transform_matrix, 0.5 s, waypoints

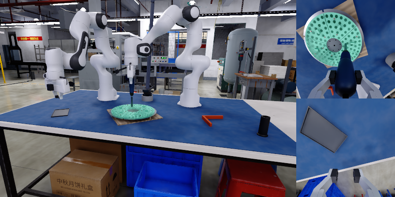R 559 -422 135, 0 0 -100, 34 94 0, 30. L 330 -35 212, 1 0 -100, -97 -25 -1, 36. Camera 1406 326 380, -95 -21 -24, -22 97 1
right matrix: -0.942 0.337 0.001 0.559 0.337 0.942 -0.004 -0.422 -0.002 -0.003 -1.000 0.135; gripper: 0.030
left matrix: 0.247 -0.969 0.013 0.330 -0.969 -0.247 0.002 -0.035 0.001 -0.013 -1.000 0.212; gripper: 0.036

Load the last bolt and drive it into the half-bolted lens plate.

left matrix: 0.248 -0.969 0.013 0.329 -0.969 -0.248 -0.001 -0.035 0.004 -0.012 -1.000 0.209; gripper: 0.027
